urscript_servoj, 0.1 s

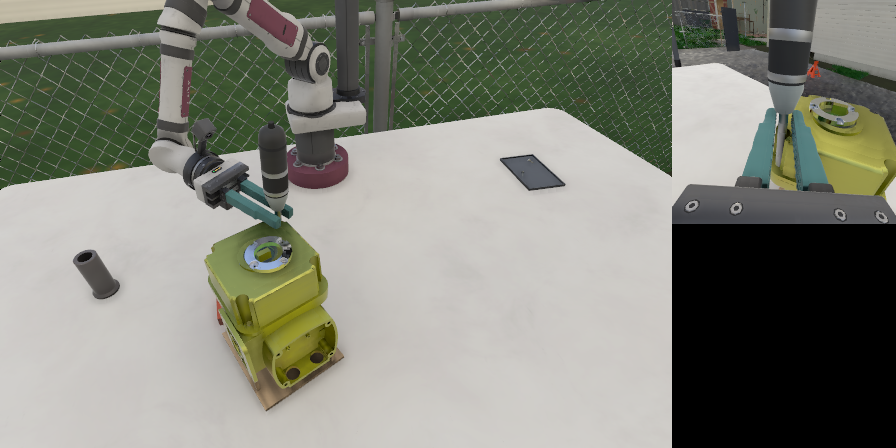R joints 49 44 112 54 100 -6, 421 -124 206, 73 66 -14, 67 -74 0, 17. Camera 866 -125 561, -74 15 -65, 22 97 -4
servoj([0.8627, 0.7712, 1.9479, 0.9397, 1.7423, -0.1121])
rq_move(202)

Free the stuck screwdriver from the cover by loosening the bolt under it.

servoj([0.8546, 0.7070, 2.1131, 1.1493, 1.6547, -0.1757])
